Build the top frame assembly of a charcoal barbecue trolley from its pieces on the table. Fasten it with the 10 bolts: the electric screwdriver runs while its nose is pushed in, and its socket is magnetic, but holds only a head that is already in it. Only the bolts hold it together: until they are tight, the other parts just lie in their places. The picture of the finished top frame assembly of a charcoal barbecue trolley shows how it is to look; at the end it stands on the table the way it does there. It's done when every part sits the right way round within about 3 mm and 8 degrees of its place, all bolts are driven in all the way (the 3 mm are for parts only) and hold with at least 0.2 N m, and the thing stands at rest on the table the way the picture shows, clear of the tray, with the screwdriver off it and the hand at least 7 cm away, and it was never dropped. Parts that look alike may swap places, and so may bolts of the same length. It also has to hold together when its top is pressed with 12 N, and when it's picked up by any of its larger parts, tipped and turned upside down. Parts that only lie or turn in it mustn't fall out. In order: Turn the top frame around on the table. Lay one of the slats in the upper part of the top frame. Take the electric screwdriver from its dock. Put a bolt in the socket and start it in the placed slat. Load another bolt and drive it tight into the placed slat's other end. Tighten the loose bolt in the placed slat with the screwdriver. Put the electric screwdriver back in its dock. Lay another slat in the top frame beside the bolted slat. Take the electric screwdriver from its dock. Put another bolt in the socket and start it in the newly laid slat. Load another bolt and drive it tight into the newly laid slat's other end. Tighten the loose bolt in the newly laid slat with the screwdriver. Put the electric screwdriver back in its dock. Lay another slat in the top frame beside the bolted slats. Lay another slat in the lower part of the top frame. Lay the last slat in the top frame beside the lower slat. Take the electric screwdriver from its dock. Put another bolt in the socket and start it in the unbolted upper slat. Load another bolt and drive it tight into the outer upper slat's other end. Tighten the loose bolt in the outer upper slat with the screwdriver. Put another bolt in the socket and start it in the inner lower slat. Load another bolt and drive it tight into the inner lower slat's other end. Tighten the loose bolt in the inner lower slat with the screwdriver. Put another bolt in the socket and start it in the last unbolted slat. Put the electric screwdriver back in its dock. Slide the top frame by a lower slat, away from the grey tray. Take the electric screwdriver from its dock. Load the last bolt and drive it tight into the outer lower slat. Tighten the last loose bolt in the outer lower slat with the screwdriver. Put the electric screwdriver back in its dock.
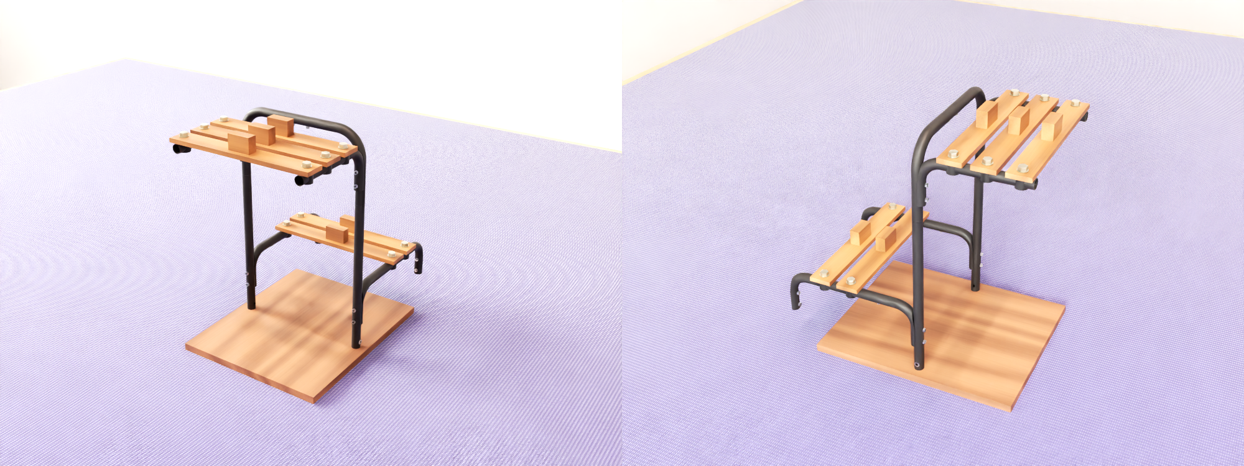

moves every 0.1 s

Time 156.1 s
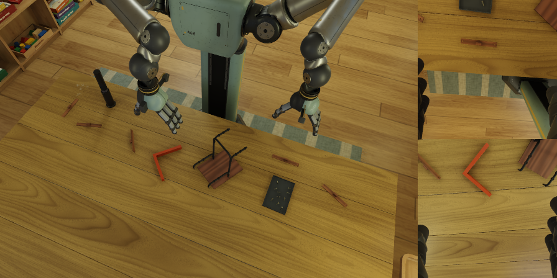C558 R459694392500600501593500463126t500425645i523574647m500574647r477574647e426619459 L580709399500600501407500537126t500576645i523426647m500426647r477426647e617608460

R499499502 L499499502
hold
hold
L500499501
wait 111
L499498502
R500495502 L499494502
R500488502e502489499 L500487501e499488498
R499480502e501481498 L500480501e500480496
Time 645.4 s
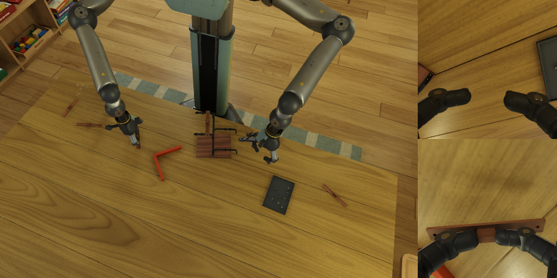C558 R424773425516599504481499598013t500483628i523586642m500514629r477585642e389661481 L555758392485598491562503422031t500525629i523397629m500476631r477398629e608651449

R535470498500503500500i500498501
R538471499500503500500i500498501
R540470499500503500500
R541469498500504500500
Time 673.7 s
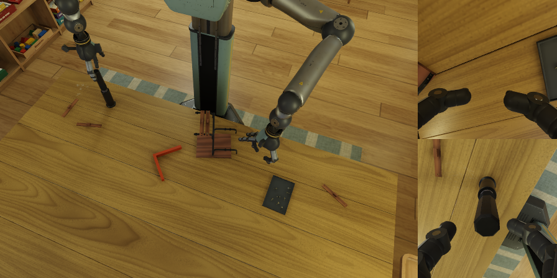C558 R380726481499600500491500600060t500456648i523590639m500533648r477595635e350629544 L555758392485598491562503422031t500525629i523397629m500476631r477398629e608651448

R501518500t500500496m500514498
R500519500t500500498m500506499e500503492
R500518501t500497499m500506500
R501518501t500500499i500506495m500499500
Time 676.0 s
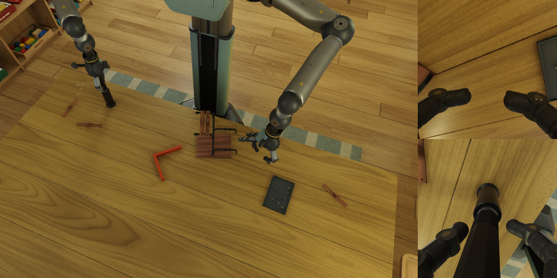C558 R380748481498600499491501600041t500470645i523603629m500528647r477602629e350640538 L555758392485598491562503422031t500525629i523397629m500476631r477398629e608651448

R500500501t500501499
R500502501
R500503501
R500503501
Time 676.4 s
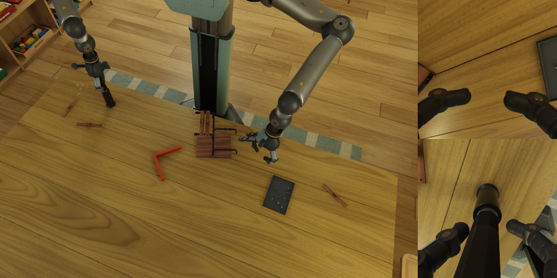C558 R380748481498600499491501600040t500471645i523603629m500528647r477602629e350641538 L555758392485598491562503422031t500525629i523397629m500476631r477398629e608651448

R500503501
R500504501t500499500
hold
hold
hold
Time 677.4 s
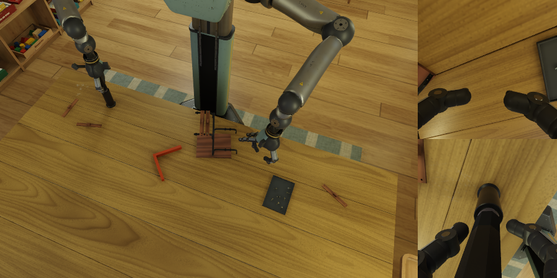C558 R380749481498600499490501600040t500470644i523603629m500528647r477602629e350644539 L556759392485598491562503422031t500525629i523397629m500476631r477398629e608653449

R499503502
Rt500501500m500498500
Rm500499500
Rt500506499i500498502m500491498r500498501
Rt500513497i500494505m500480494r500494505
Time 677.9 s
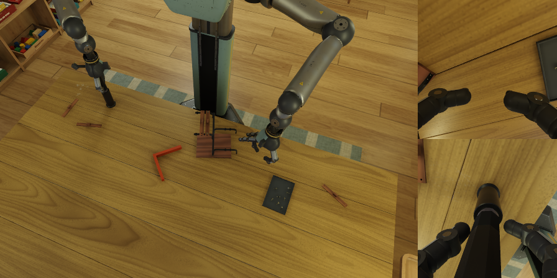C558 R380749481498600499490501600032t500473644i523602630m500523646r477601630e350644539 L556758392485598491562503422031t500525629i523397629m500476631r477398629e608652449

Rt500519494i500494505m500472489r500494505
Rt500515495i500494505m500480492r500494505
Rt500499501i500504497m500501501r500504496
Rt500503500i500502499m500494499r500502498
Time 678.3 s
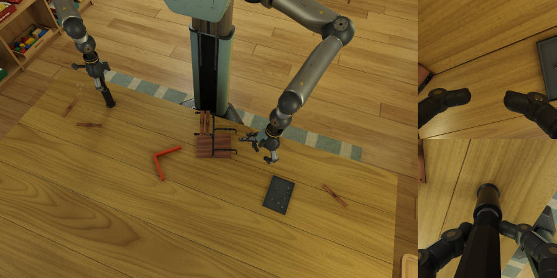C558 R380749481498600499490501600025t500477644i523599632m500519645r477598633e350644539 L556758392485598491562503422031t500525629i523397629m500476631r477398629e608652449

R499504502t500508498i500497502m500486496r500496503
Rt500510497i500494505m500485495
Rt500512496i500494505m500482493r500494505
Rt500518493i500493505m500473488r500493504
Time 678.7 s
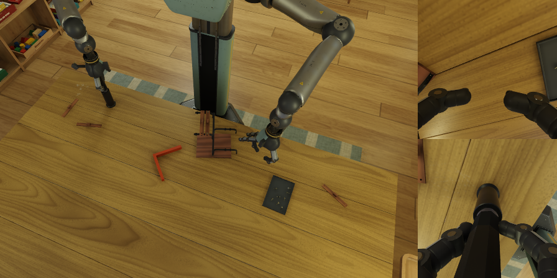C558 R380749481498600499490501600023t500477644i523594637m500518645r477593637e350644539 L556758392485598491562503422031t500525629i523397629m500476631r477398629e608652449

R499503501t500519493i500496503m500472487r500493504
Rt500520492i500497502m500471486r500493504
Ri500497502r500493504
R499504502i500498501r500494503
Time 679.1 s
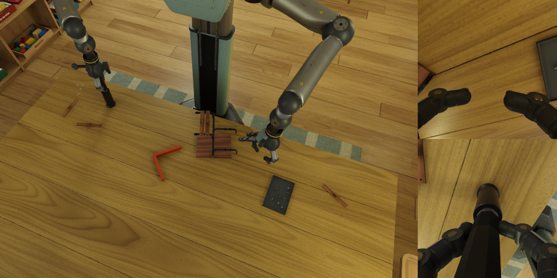C558 R380749481498600499490501600022t500478644i523589640m500518645r477584642e350644539 L556758392485598491562503422031t500525629i523397629m500476631r477398629e608652449

Ri500498501r500494503
Ri500498501r500495502
Ri500496502
Rr500498501
Ri500496502
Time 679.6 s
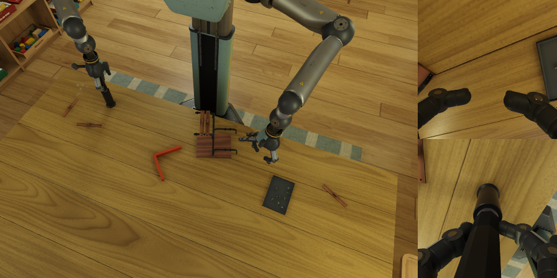C558 R380749481498600499490501600022t500478644i523584642m500518645r477578645e350644539 L556758392485598491562503422031t500525629i523397629m500476631r477398629e608652449

Ri500496502e500534511
Ri500496502 Le499500499
R499503502e501518505
Ri500497501
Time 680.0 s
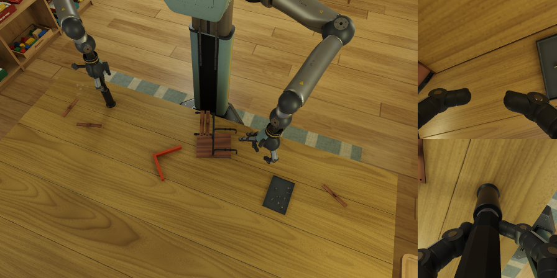C558 R380749481498600499490501600022t500478644i523580644m500517645r477578645e350651542 L555758392485598491562503422031t500525629i523397629m500476631r477398629e608652449

hold
Ri500498501
hold
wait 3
R499502502 L496497500500502500500
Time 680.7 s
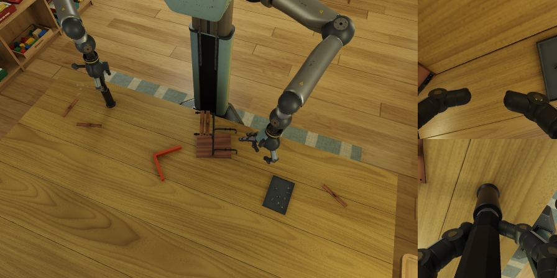C558 R380749481498600499491501600022t500478644i523578645m500517645r477578645e350652542 L556758392485598491562503422031t500525629i523397629m500476631r477398629e608652448

R499500502 L491493500500504499500
R499495501t500520492 L484488499499509498500
R500487501 L477483499499514497500
R500477501e499488500 L469478498499519496500
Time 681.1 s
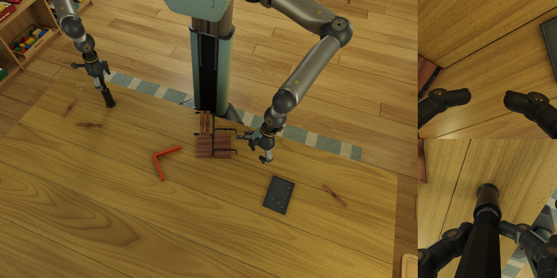C558 R380747481498600499491501600022t500478644i523578645m500517645r477578645e350651543 L549754391486599492552501414031t500525629i523397629m500476631r477398629e605651445

R501468501e499479500 L464475498499522495500
R501461500e500473500 L463474497499523495500e470492476
R501457499e501469499 L462473497499523495500
R505458499501501500500e502470497 L462474498500523495500e466491478
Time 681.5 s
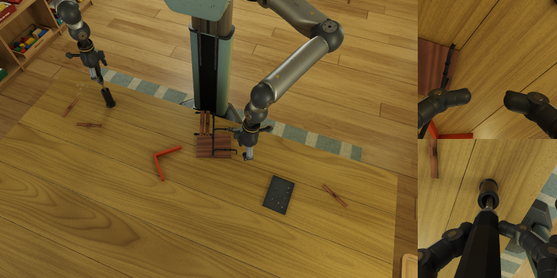C558 R380731481498600499491501600022t500478644i523578645m500517645r477578645e349640544 L533743389491599495520497402031t500525629i523397629m500476631r477398629e594648436

R511460497e504469492 L461472498500523496500e462478478
R521467495500502500500e506469483 L461473498501523496500e457470479
R531473492500503500500e509466474 L460475498501525496500t500499500m500501500e452468481
R539479489501503500500e514464466 L462481497501523496500
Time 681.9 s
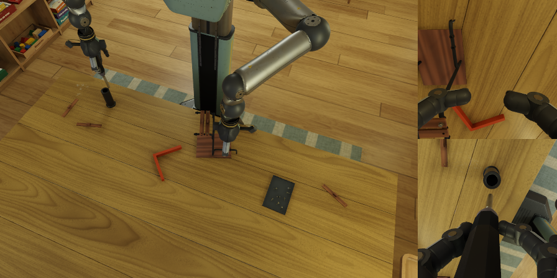C558 R388717478498600499494501600022t500478644i523578645m500517645r477578645e352627538 L516732388496600498483497401031t500525629i523397629m500476631r477398629e577636428

R543482487500504500500e518467462 L466485498501520497500e457482489
R544482487500504500500 L475490500501516498500
R545483487500504500500e521477462 L484494500500511499500e476487496
R546484487500504500500e527473463 L493498502500505499500
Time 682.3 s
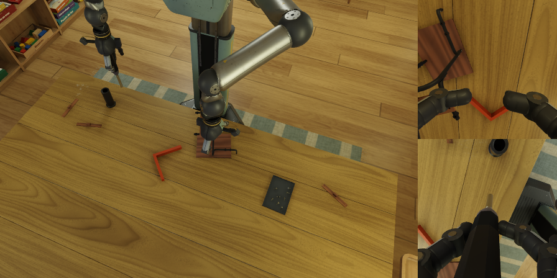C558 R407710472497600499500501600022t500478644i523578645m500517645r477578645e360614522 L504728387500600500460500408030t500525629i523397629m500477631r477398629e563630424

R547483487500504500500 L498498501500502500500
R546483487500504500500e529481465
R545484486500505500500 L501499501
R545485486500505500500
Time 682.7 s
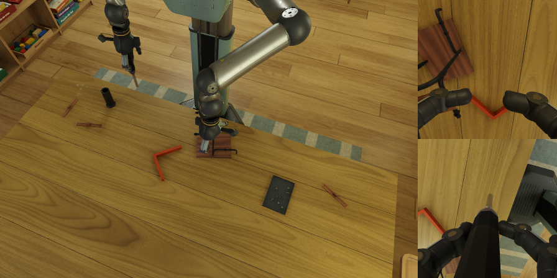C558 R426703466496600500507500600022t500478644i523578645m500517645r477578645e373605507 L504727387500600500458500409030t500524629i523397629m500477631r477398629e562629424

R544485487500504499500e532489471
R544483488499504499500
R544482488499504500500
R544484487500504500500
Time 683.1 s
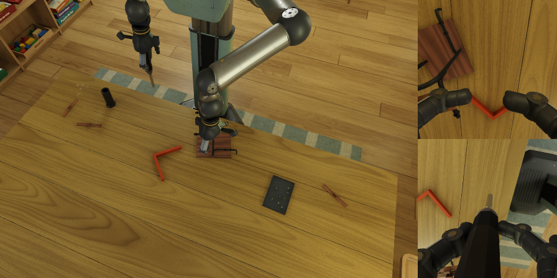C558 R446697460496600500513501599022t500478644i523578645m500517645r477578645e388600495 L504727387500600500458500409030t500524629i523397629m500477631r477398629e562629424

R545484485500504500500e539491478
R541485486500504500500
R536487489499503500500
R527490493499502500500e525495492
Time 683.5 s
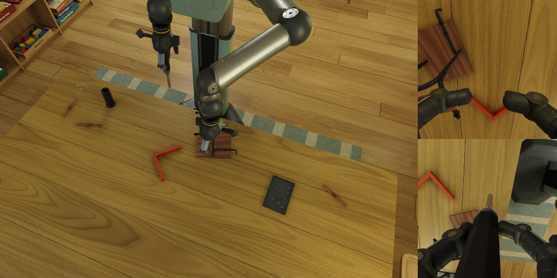C558 R464691454496600500518501598022t500478644i523578645m500517645r477578645e404597487 L504727387499600500458500409030t500524629i523397629m500477631r477398629e562629424

R517493497500502500500e518493497
R508496499
R502498501
R500499502499500499500
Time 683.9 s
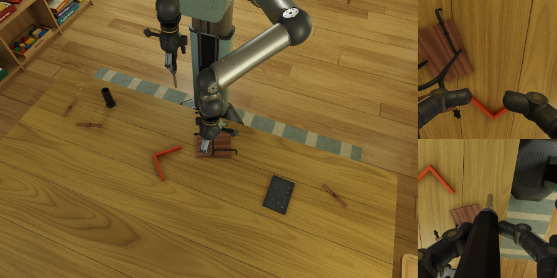C558 R469690453495600501520500598022t500478644i523578645m500517645r477578645e409595486 L504727387499600500458500409030t500524629i523397629m500477631r477398629e562629424

hold
hold
hold
hold
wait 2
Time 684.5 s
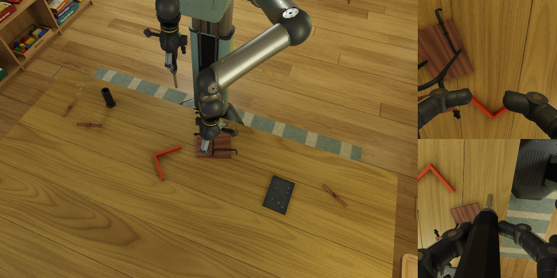C558 R469690453496600500520501598022t500478644i523578645m500517645r477578645e409595486 L504727387499600500458500409030t500524629i523397629m500477631r477398629e562629424

B500501500
R499498501 B500506500
B500515500
B500525500
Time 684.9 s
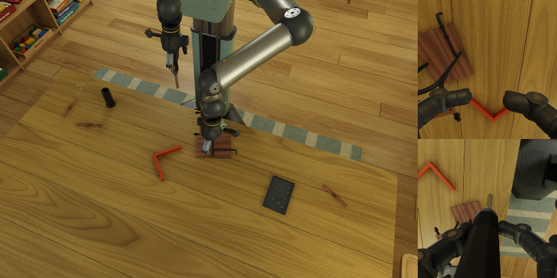C558 R471690452497600500520501598022t500478644i523578645m500517645r477578645e411595485 L506727386500600500458500409030t500524629i523397629m500477631r477398629e564629423

B500535500
B500543500
B500550500
B500554500
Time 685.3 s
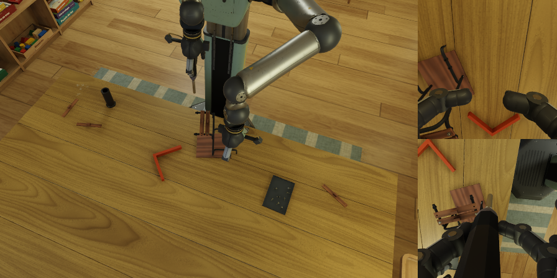C558 R491690444496600500520501598022t500478644i523578645m500517645r477578645e428595479 L525727378500600500458500409030t500524629i523397629m500477631r477398629e581629417

B500559499
B500562499
B500563500
B500563500
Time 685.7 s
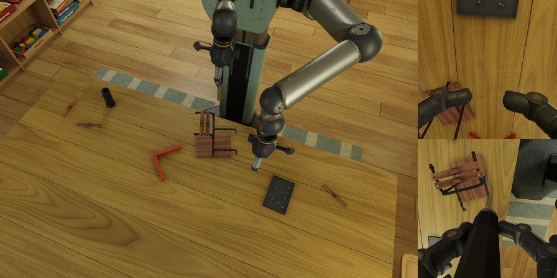C558 R515690434496600500520501598022t500478644i523578645m500517645r477578645e452595469 L550727368500600500458500409030t500524629i523397629m500477631r477398629e605629407

B500561500
B500557500
B500554500
B500547500
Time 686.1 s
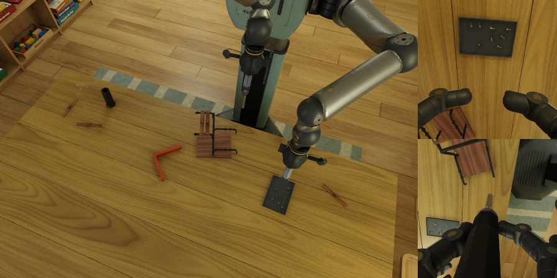C558 R538690425496600500520501598022t500478644i523578645m500517645r477578645e475595460 L573727359499600500458500409030t500524629i523397629m500477631r477398629e628629397

B500540500
B500530500
B500522500
B500512500
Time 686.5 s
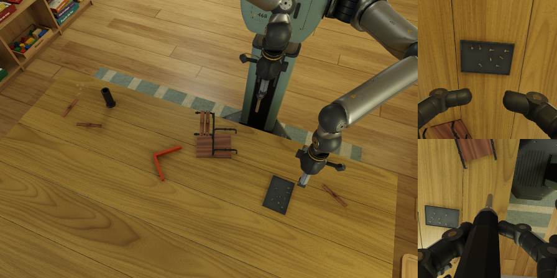C558 R549690420496600500520501598022t500478644i523578645m500517645r477578645e488595455 L584727354499600500458500409030t500524629i523397629m500477631r477398629e641629392

hold
hold
hold
hold
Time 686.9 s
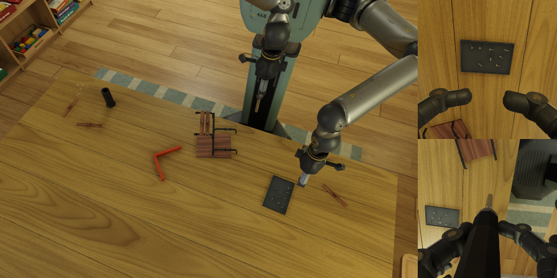C558 R548690421496600500521501598022t500478644i523578645m500517645r477578645e489595454 L583727355500600500458500409030t500524629i523397629m500477631r477398629e642629392

hold
hold
hold
hold
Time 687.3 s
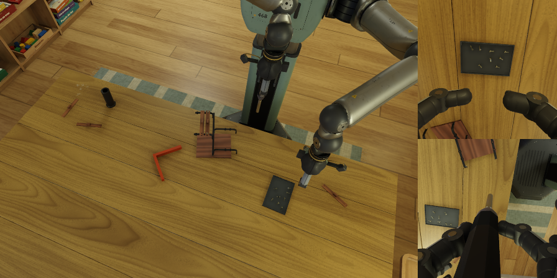C558 R549690420496600500520501598022t500478644i523578645m500517645r477578645e489595454 L584727354499600500458500409030t500524629i523397629m500477631r477398629e642629392

hold
hold
hold
hold
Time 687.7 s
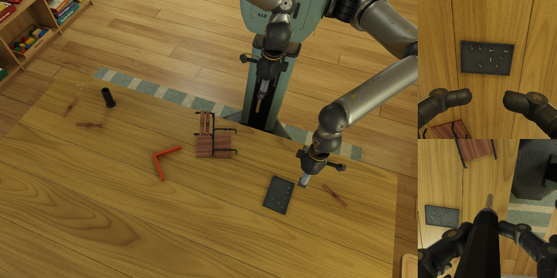C558 R549690420496600500520501598022t500478644i523578645m500517645r477578645e489595454 L584727355499600500458500409030t500524629i523397629m500477631r477398629e642629392

hold
hold
hold
hold
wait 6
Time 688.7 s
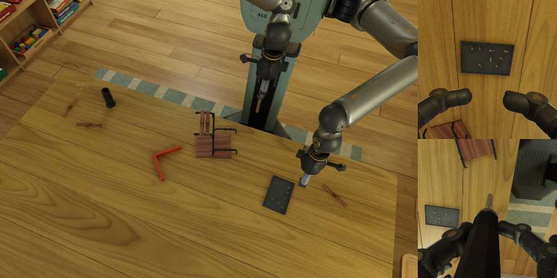C558 R549690420496600500520501598022t500478644i523578645m500517645r477578645e489595454 L584727354499600500458500409030t500524629i523397629m500477631r477398629e642629392

L499500502500497500500
L499503502500493500500
L499506502499486500500
L498510501499479500500t500499500m500501500
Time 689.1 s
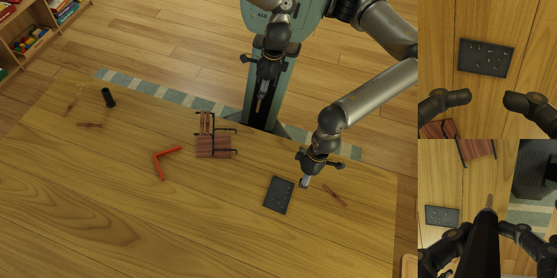C558 R549690420496600500520501598022t500478644i523578645m500517645r477578645e489595454 L584729355499600500473500404030t500524629i523397629m500477631r477398629e642630392

L497512501499474500500i500501501m500503499r500500501
L497514502499471501500t500497499i500505504m500506498r500505504
L497514502499469501500t500495498i500506505m500509496r500506505
L497514502499469501500t500496499i500506505m500505498r500509507
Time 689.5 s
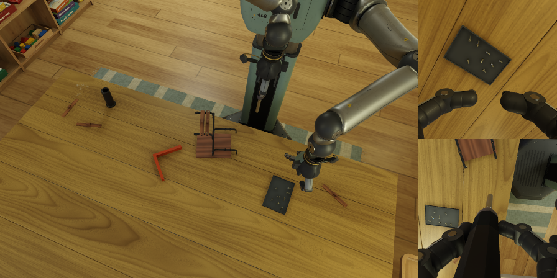C558 R549690420496600500520501598022t500478644i523578645m500517645r477578645e489595454 L583736355499600498517499401019t500521628i523402633m500484628r477405636e642636391

L497514502499469501500t500497499i500506505m500503499r500505504
L497514502499469501500t500501501i500495496m500496503r500491492e496512499
Re500501499 L497514502499469501500t500501501i500493494r500490492
L497514502499469501500t500500501m500497502r500492494
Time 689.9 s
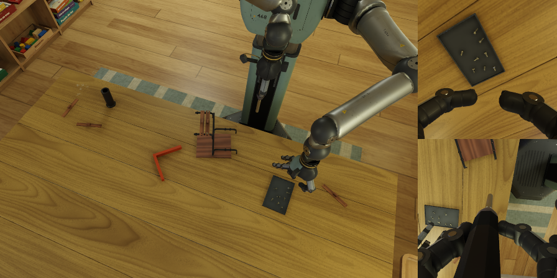C558 R549689420496600500520501598022t500478644i523578645m500517645r477578645e489595454 L581742355499600497559498420021t500521628i523399631m500482630r477403634e641642390

L496514502499470501500r500496497
Rm500472487 L497517503499469501500r500495495
L497514502499469502500
L497514502499469502500t500499500m500501500
